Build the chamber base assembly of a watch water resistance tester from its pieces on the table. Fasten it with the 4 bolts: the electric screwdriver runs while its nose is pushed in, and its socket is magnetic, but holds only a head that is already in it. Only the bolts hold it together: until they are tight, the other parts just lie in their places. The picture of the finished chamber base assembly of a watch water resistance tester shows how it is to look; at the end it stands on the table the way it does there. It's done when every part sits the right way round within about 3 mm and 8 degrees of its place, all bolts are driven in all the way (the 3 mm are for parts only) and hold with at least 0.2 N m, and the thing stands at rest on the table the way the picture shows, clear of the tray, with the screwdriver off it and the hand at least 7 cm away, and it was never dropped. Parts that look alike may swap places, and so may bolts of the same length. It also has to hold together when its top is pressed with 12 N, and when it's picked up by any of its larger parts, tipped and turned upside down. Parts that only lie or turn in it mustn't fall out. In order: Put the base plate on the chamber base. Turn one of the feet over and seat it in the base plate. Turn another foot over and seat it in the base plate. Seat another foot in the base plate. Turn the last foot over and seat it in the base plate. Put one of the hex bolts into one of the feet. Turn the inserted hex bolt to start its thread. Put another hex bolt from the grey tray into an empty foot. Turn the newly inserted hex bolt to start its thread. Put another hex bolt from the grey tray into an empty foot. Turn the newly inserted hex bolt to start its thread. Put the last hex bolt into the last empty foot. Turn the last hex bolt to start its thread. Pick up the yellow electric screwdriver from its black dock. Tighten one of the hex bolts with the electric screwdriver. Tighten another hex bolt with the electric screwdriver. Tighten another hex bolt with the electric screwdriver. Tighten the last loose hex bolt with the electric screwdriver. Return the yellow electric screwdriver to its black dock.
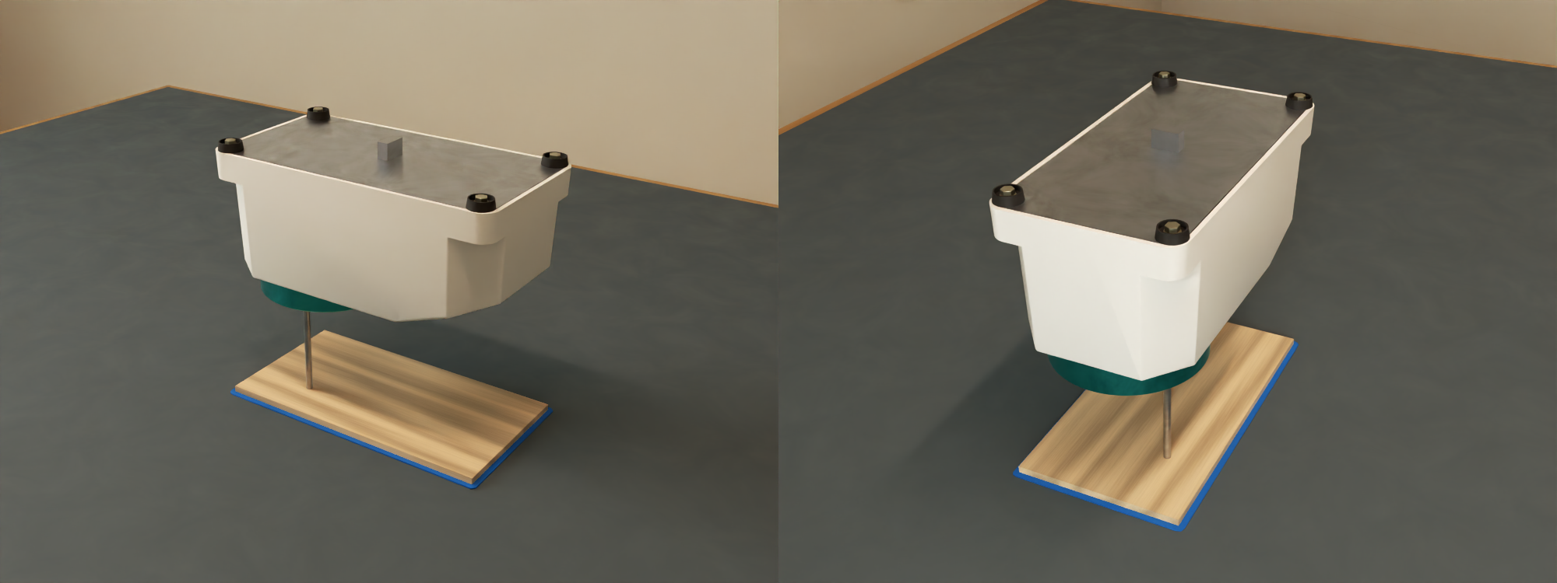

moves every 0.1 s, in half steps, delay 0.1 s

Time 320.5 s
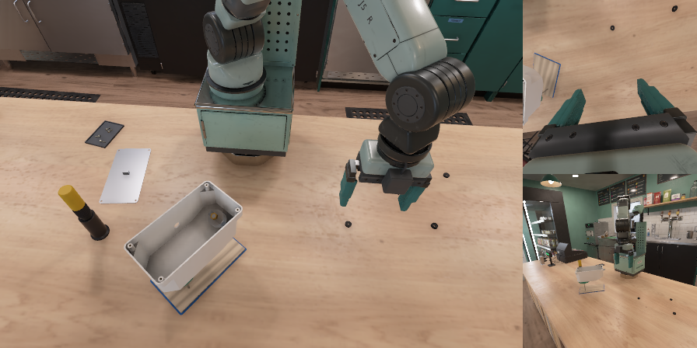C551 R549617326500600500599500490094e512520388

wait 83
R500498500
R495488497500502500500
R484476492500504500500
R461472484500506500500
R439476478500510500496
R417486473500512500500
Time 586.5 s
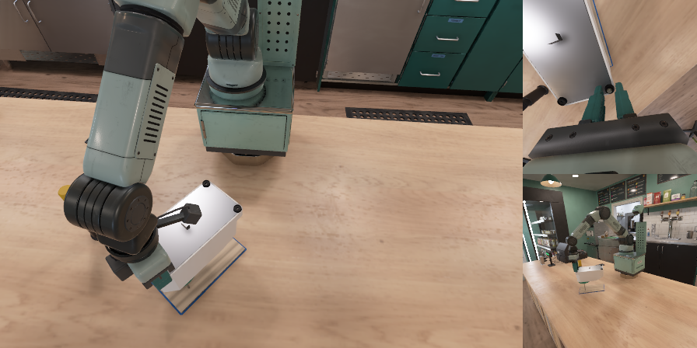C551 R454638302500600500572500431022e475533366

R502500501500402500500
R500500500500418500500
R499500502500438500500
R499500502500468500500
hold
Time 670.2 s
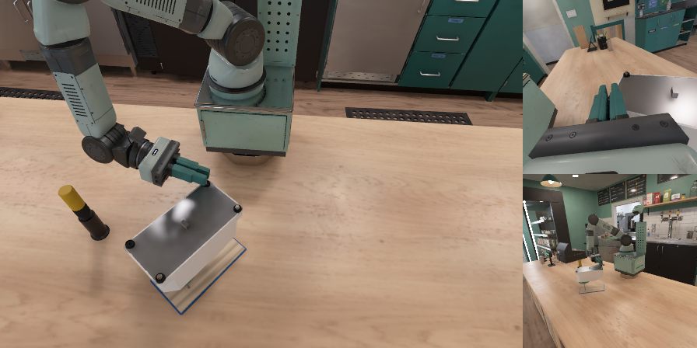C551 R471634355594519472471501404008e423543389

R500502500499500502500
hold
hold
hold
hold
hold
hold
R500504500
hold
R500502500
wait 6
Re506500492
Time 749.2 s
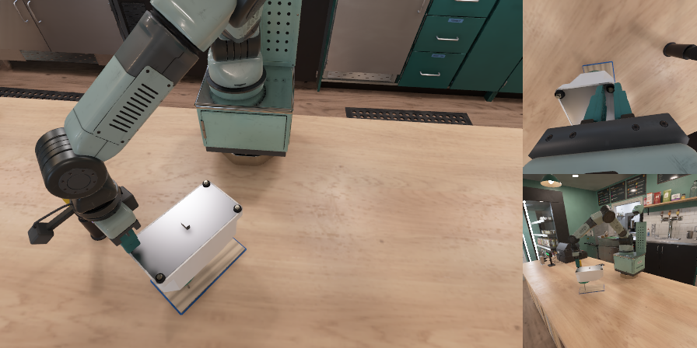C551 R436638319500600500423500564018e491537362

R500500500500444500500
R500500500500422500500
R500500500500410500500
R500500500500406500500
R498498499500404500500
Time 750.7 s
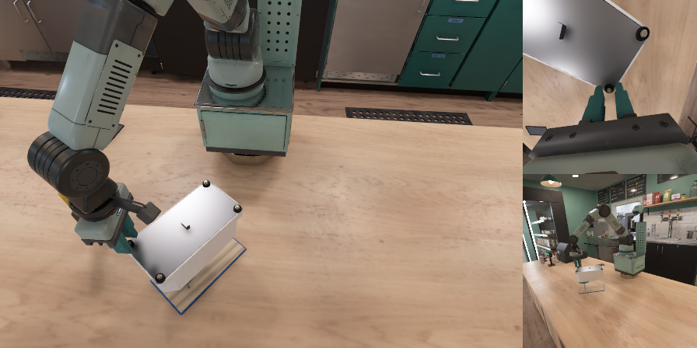C551 R436638318500600500495500400022e472528371

hold
hold
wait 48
R500498500
R495490504500498500500
R487482511500498500506
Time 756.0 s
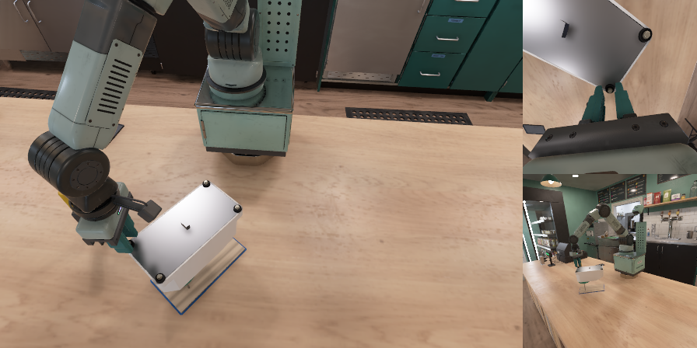C551 R436638319500600500496500400022e472528371

R468484526500494500500
R449490539500488500515
R433494551500482500500
R423494557500476500510
R419496562500472500500
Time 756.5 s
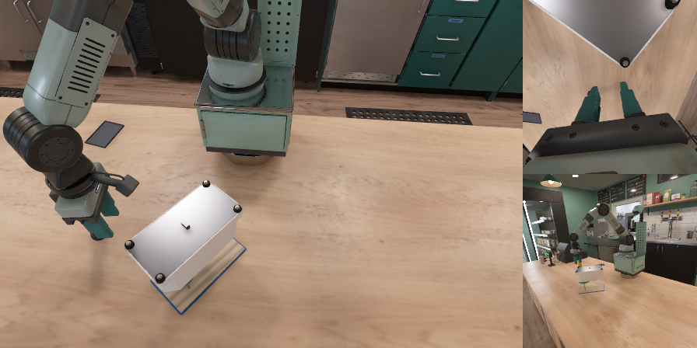C551 R424635328500600500507500400044e466525376

R419500562502472501509
R421500563502474501500
R421500561500474500504
R428502553500478500500
R440504543500484500500
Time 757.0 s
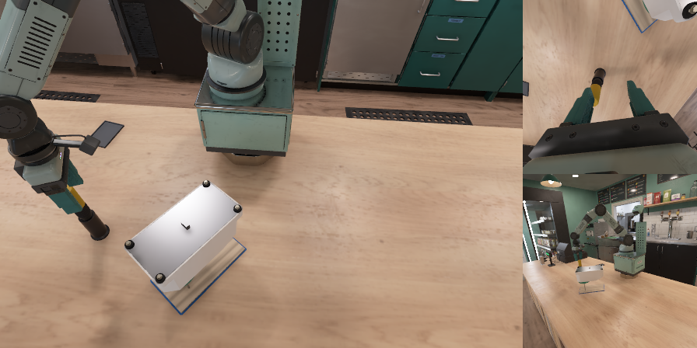C551 R404634343500600500529500404060e453524384

R457506532500490500500
R470510523
R485508512
R495502504500500500505
hold
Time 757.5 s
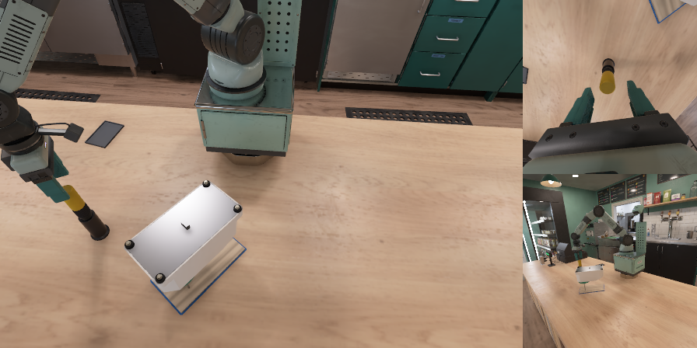C551 R393636351500600500537500407060e446526387

R500500500500500500497
hold
hold
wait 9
R500502500500500500493
R499512502
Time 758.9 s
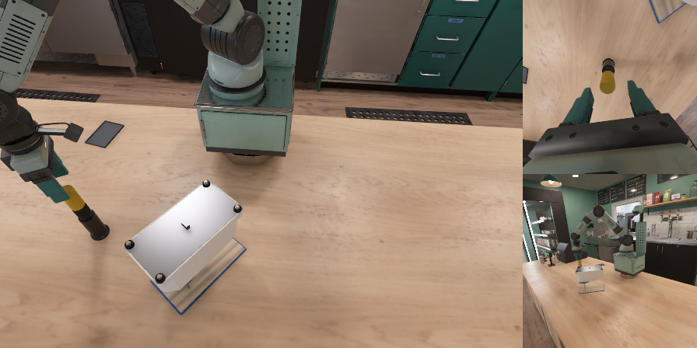C551 R393636351500600500537500407062e446526387

R496524503500500500486
R495538504
R496548503
R498556499
R499560497
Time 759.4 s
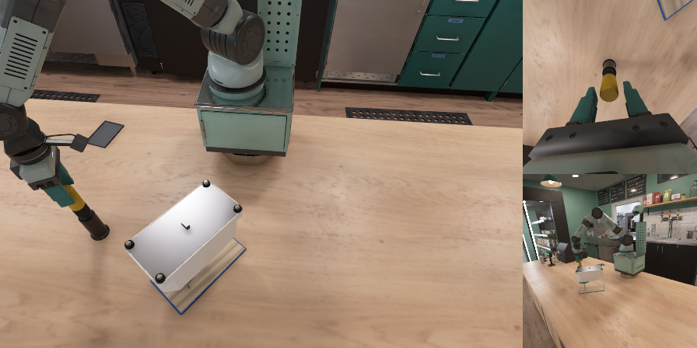C551 R393644352500600500537500407048e443529384

R500556500
R502548501
R502534501
R500526500
hold
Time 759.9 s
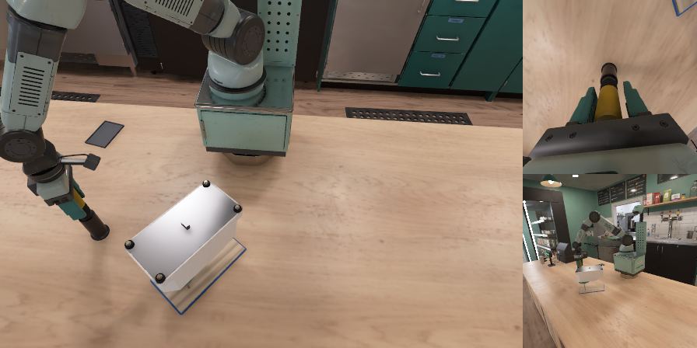C551 R393657352501600500537500407048e438537380

R500504500
hold
R502500501500500500460
R500498500500500500460
R500500500500500500460
R500500500500500500463
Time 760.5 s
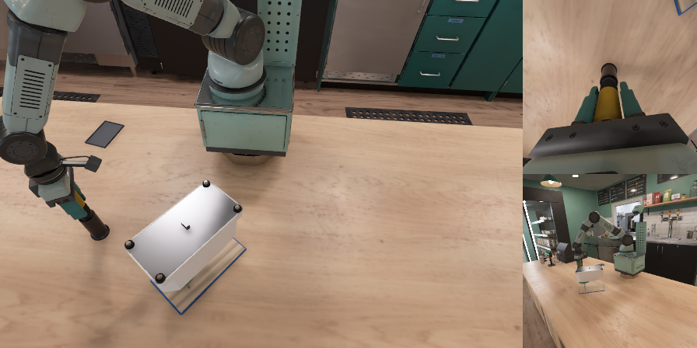C551 R393659352500600500537500407037e437537380

hold
hold
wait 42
R502488496
R500470496
R499446497
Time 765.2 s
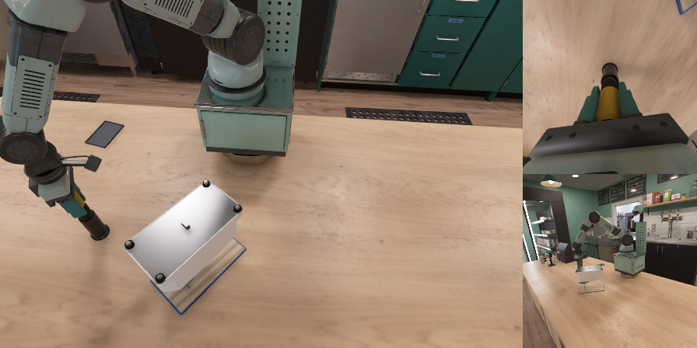C551 R393658352500600500537500407032e437537380

R499426502
R503412499500496500500
R506406496500494500500
R517406484502488501500
R534412473500482500500
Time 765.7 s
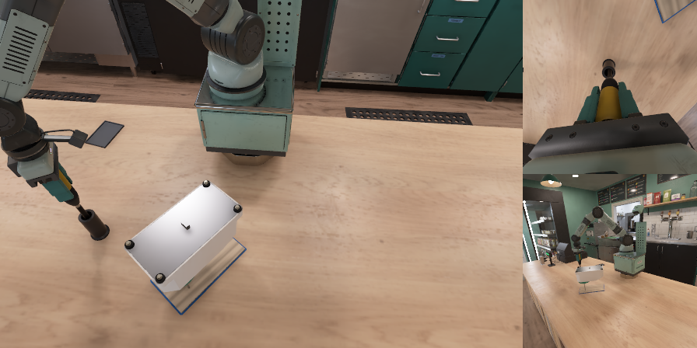C551 R393638351500600500540499408032e445527386

R547418461500476500500
R555428454500474500500
R561436448500470500500
R565444444500468500500
R568450443500468500500
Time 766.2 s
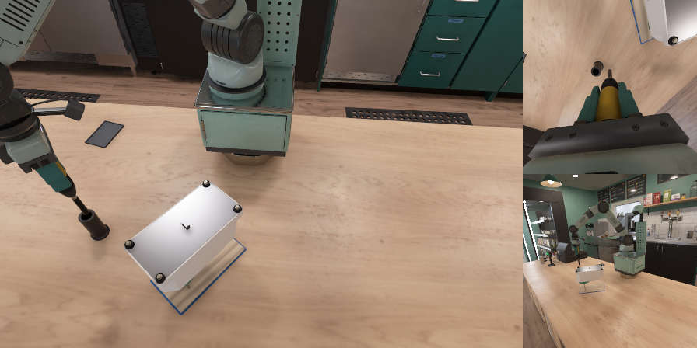C551 R406618341500600500559500419032e456518391

R572452443500468500500
R571454445500470500500
R570460442500474500500
R567466444500478500500
R558472453500482500500
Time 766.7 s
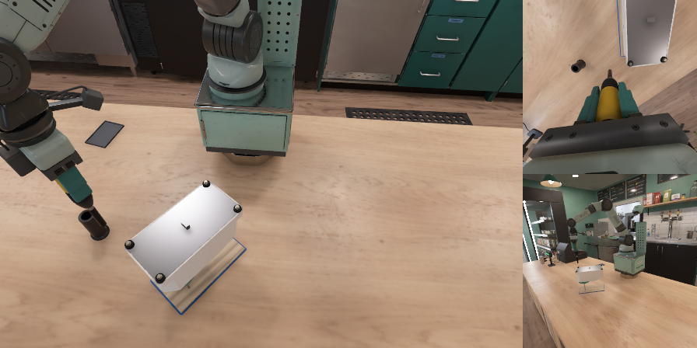C551 R425606326500600500579500438032e464516390

R542482466498488499500
R531492475498494499500
R516500486500498500500
R505500494
hold
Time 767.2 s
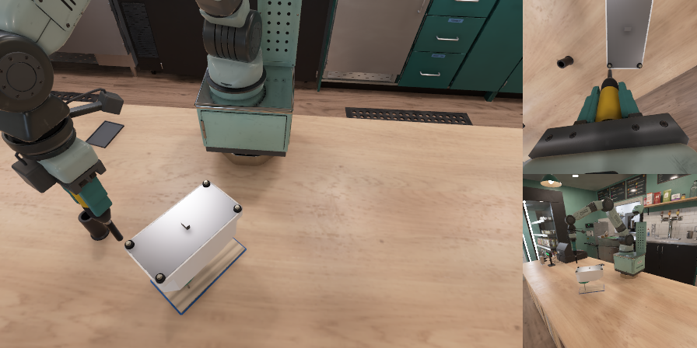C551 R435602318500600500584500446032e468517388

hold
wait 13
R503502504
R504508509
R504514509
R505518507
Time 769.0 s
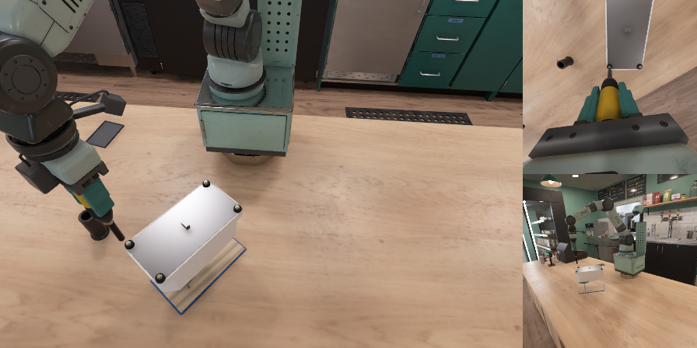C551 R436603318500600500584500446032e468516388

R503518504
R502514501
R500508500
hold
hold
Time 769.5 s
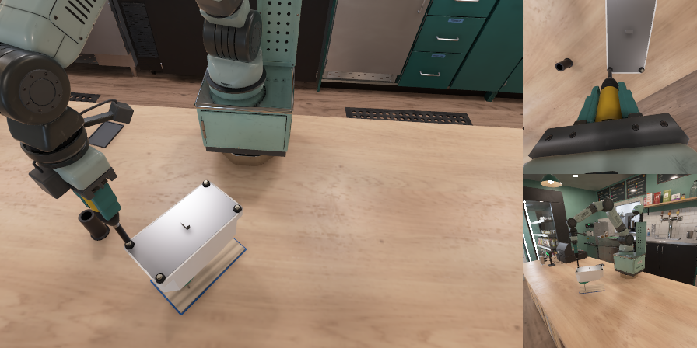C551 R436607319500600500584500446032e468517387

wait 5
R500502500
R500506500
R500510500
R500510500
R500510500
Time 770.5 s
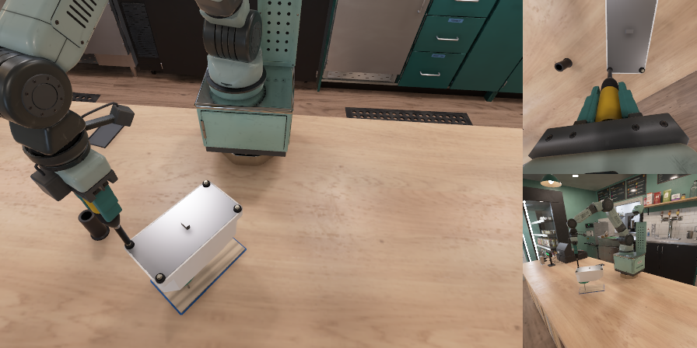C551 R436609319500600500584500446032e468517387

R500510500
R500512500
hold
R501508503
hold
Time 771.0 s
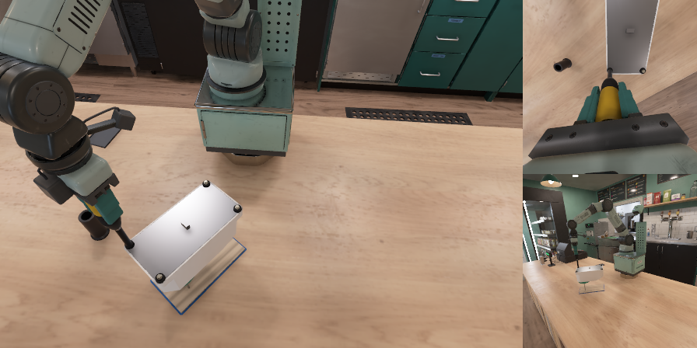C551 R436610319500600500585500447032e468518386

hold
R500510500
hold
hold
hold
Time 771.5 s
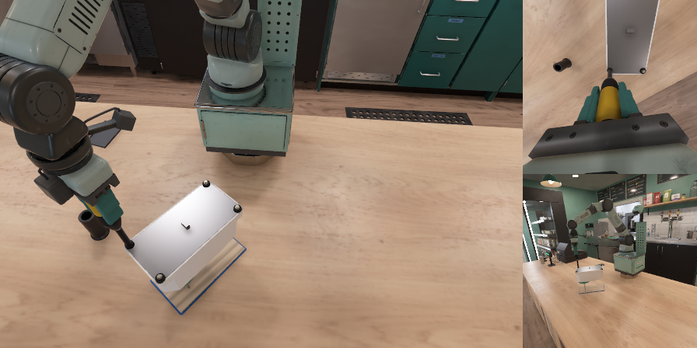C551 R436610319500600500585500447032e468518386

R502510501
hold
hold
R499510502
hold
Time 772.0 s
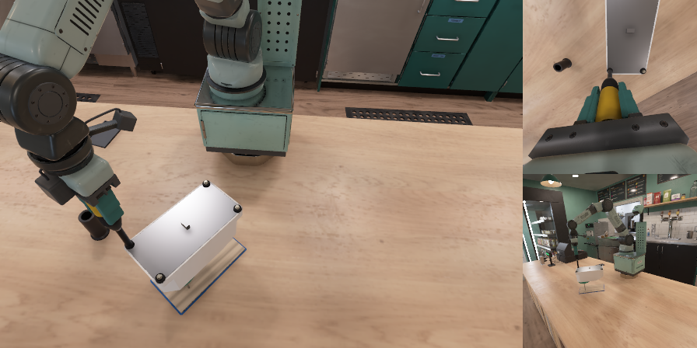C551 R436611319499600500584500447032e468518386

hold
R502510501
hold
hold
hold
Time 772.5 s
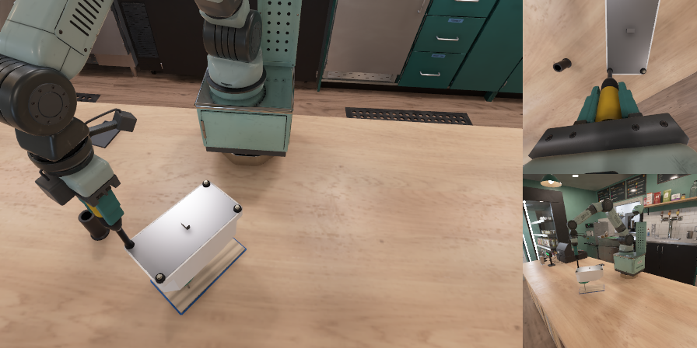C551 R436611319499600500585500447032e468518386

R500510500
hold
hold
R501510503
hold
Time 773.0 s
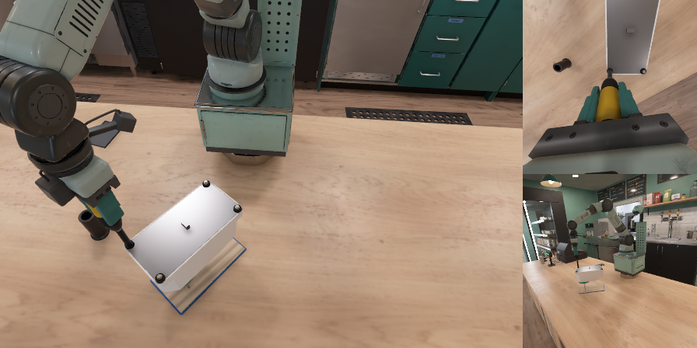C551 R436611319500600500585500447032e467518386

hold
R500510500
hold
hold
R502510501
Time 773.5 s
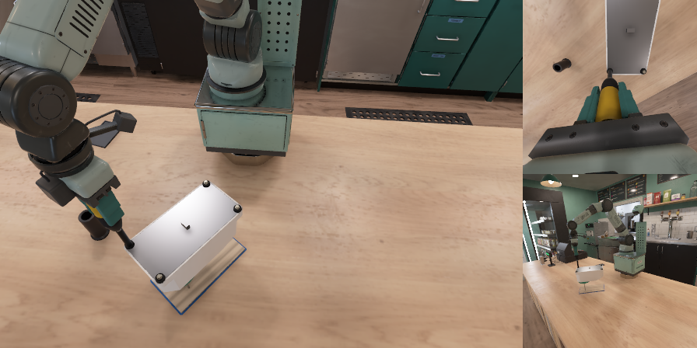C551 R436611319500600500585500447032e467518386

hold
hold
R499510502
R499510502501500498500
hold
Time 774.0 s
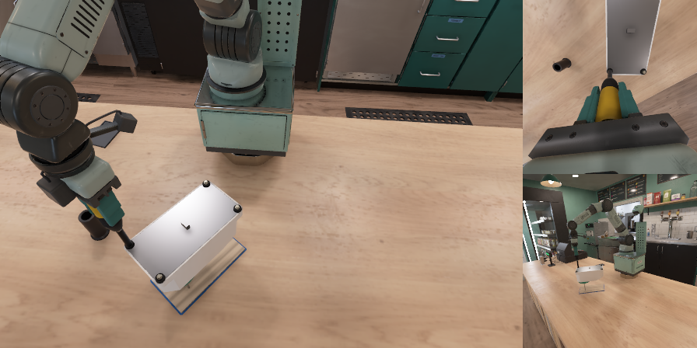C551 R436612319499600500585500448032e467518386

hold
hold
hold
hold
hold
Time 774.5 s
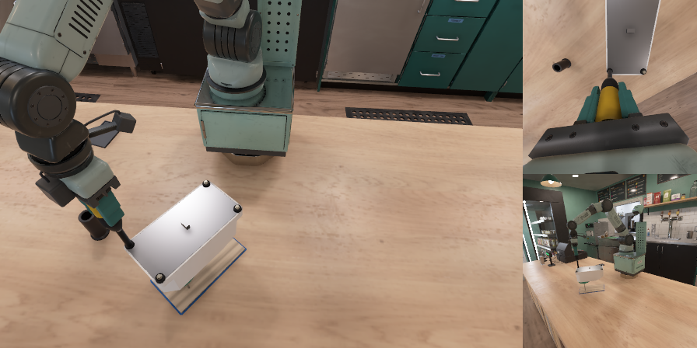C551 R436612319500600500585500447032e467518386

hold
hold
hold
hold
hold
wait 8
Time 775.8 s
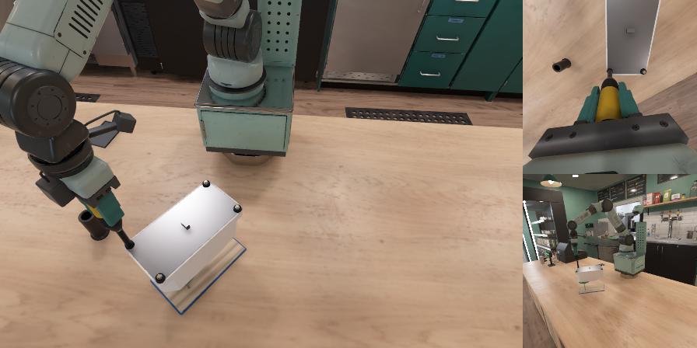C551 R436612319500600500585500447032e467518386

hold
hold
hold
hold
hold
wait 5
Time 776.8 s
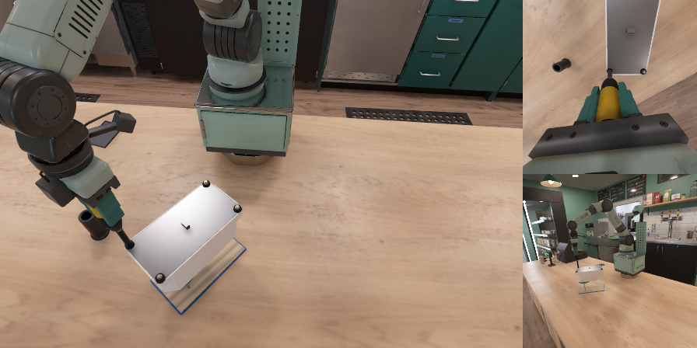C551 R436612319500600500585500447032e467518386

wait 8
R502502501
R502486501
R511472492
R523460478
R538458457
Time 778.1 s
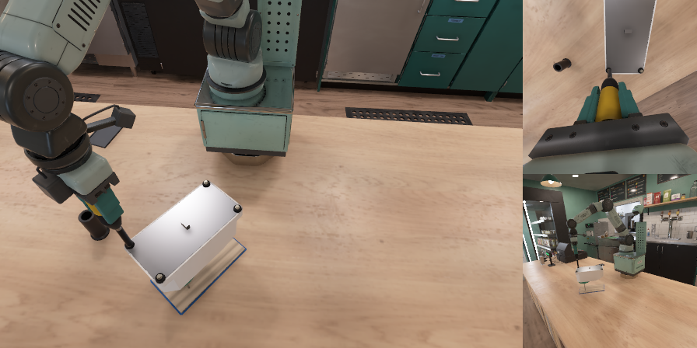C551 R438608318500600500585500447032e468517386

R549468440
R554482438
R551490445
R540496458
R525502473
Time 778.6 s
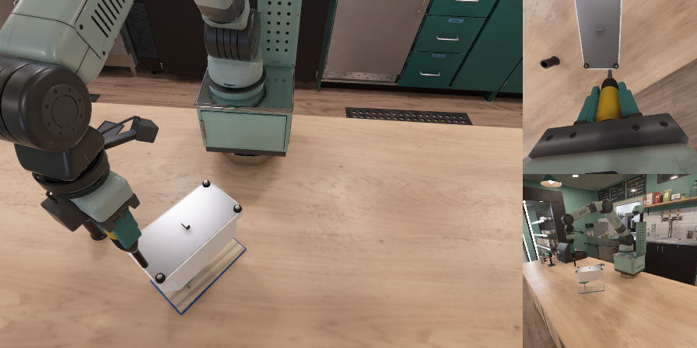C551 R450602303500600500585500447032e472521380

R514504485
R505502494
hold
hold
hold
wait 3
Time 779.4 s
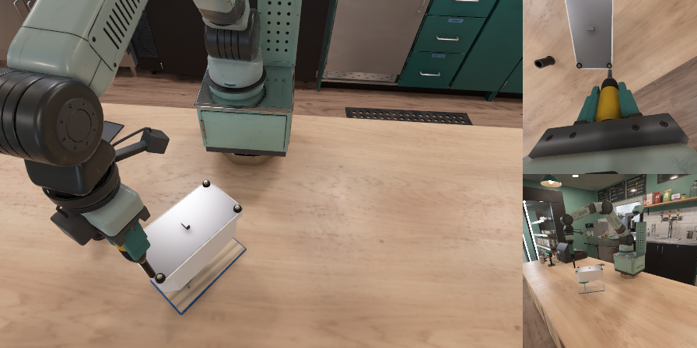C551 R453602300500600500585500447032e473523377

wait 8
R501500503
R504506506
R507514508
R505518507
R504518506
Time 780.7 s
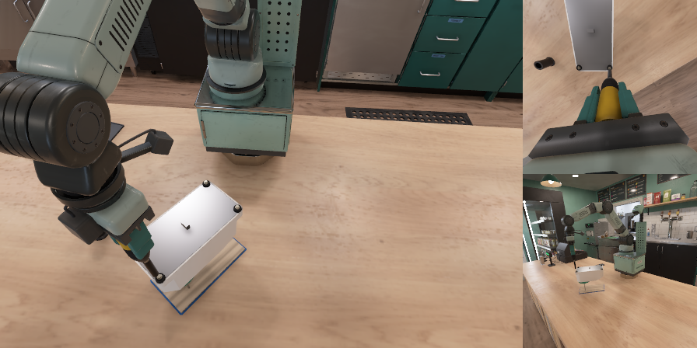C551 R454605302500600500585500447032e473523377

R500514504
R499510502
hold
hold
hold
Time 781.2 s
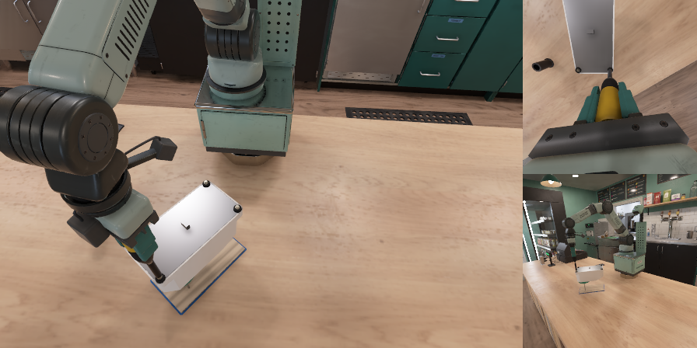C551 R454608302500600500585500447032e473523377

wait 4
R500500500
R500506500
R500510500
R500512500
R500514500
hold
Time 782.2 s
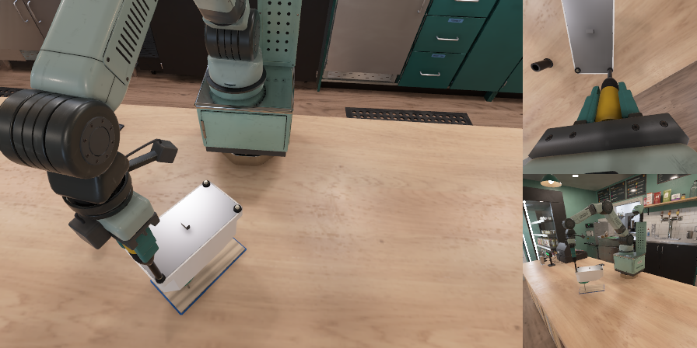C551 R454609302500600500585500447032e473523377

hold
hold
hold
R501510503
hold
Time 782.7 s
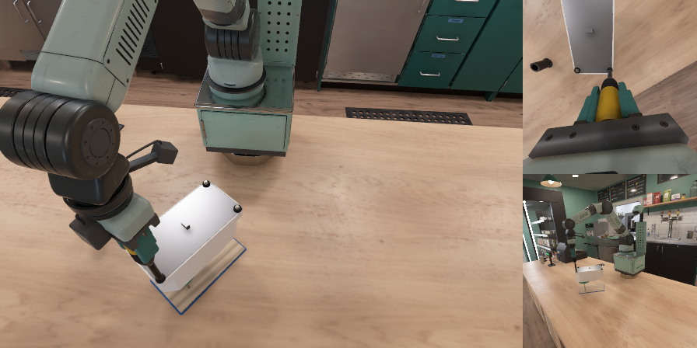C551 R454610302500600500585500447032e473523377

hold
R500510500
hold
hold
R499510502
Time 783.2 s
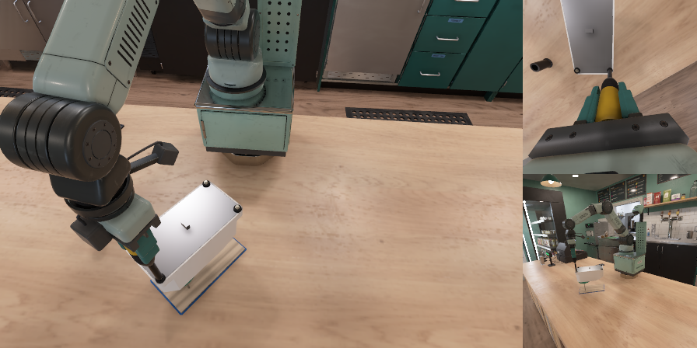C551 R454610302500600500585500447032e473523376

hold
hold
hold
R500510500
hold
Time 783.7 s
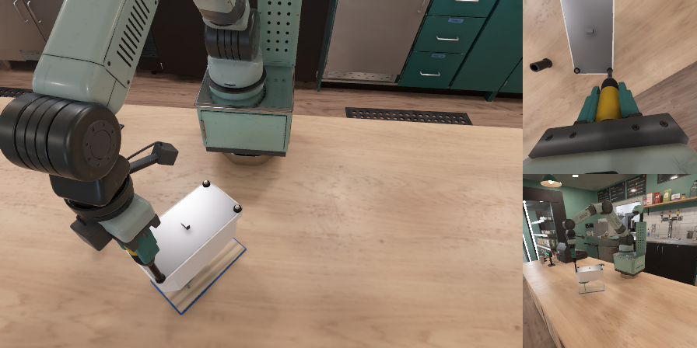C551 R454610302500600500585500447032e473523376

R501510503
R501510503
hold
hold
R499510502
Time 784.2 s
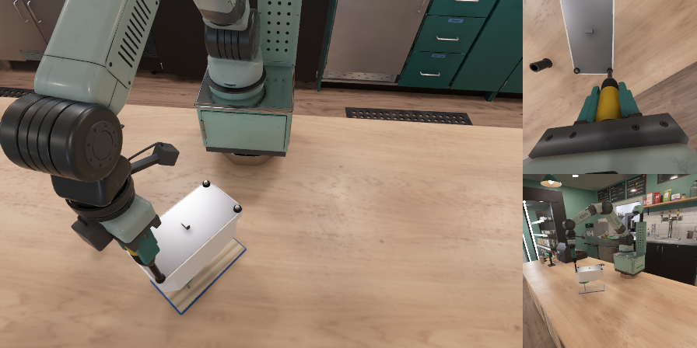C551 R454610302500600500585500447032e473523376

hold
hold
R500510500
hold
hold
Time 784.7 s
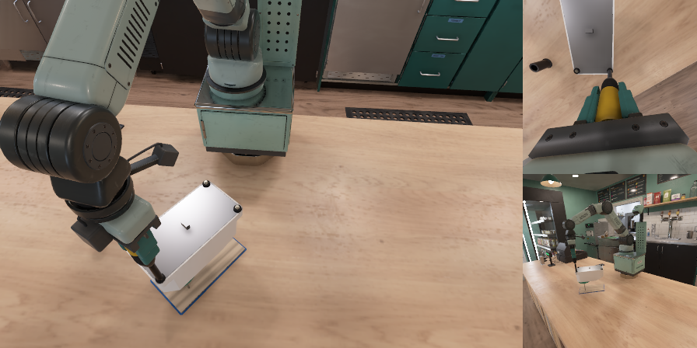C551 R454611302500600500585500447032e473524376

R501510503
hold
hold
R499510502
hold
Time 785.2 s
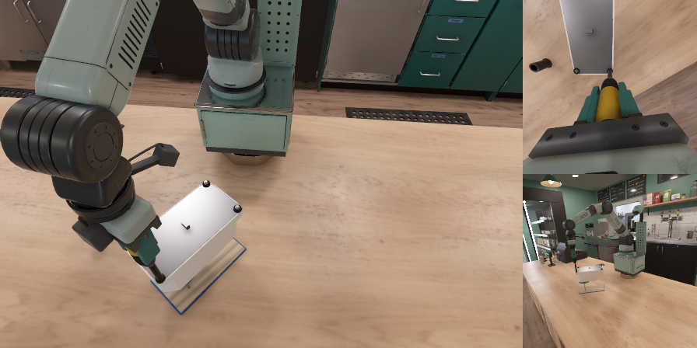C551 R454611302500600500585500447032e473524376

hold
R500508500
R500510500
hold
hold
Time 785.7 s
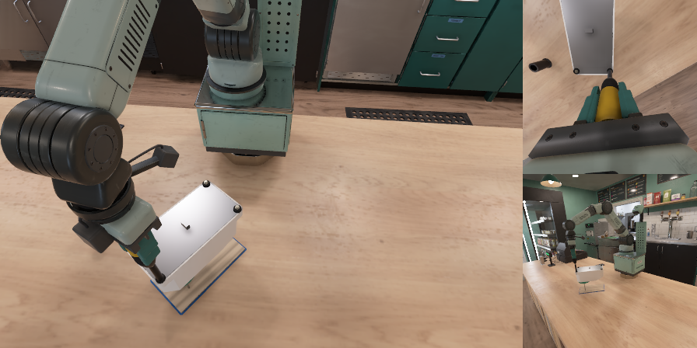C551 R454611302500600500585500447032e473524376

hold
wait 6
R500496500
R501480503
R516472517
R534464535
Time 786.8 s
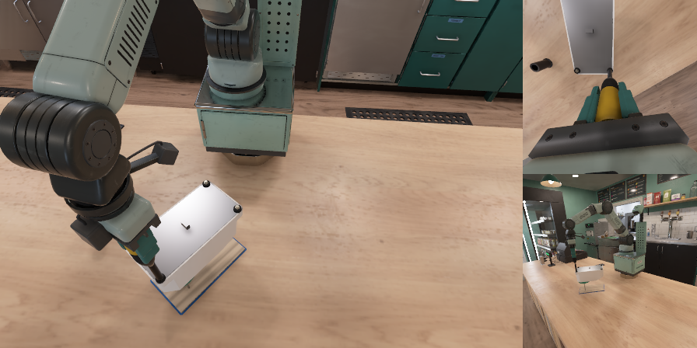C551 R454609303500600500585500447032e473523377

R551470553
R563480566
R571484572
R571486572
R571488572
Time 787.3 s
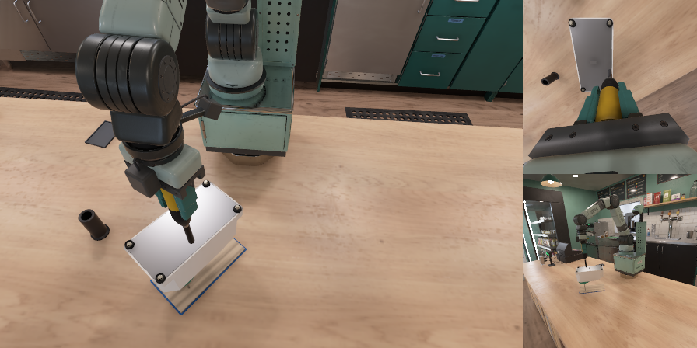C551 R470603319500600500585500447032e480513391

R569490572
R562492563500498500500
R549496550
R533502533
R523504521
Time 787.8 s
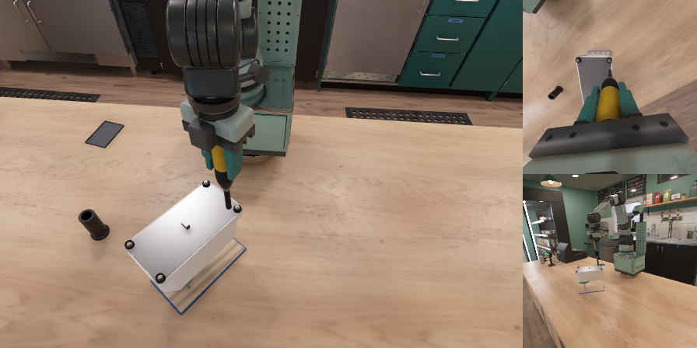C551 R485602335500600500585500447032e485506407

R511502510
R504500505
hold
R500498500
hold
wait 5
